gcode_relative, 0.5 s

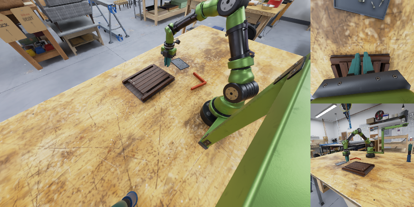R 467 -90 69, -1 0 -100, -99 -16 1, 12. Camera 32 450 536, 41 -40 -82, -69 -72 0

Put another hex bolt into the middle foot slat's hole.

G91 G1 X-16.7 Y-119.1 Z-5.3 A0.0 B-0.4 C3.6 S12.1
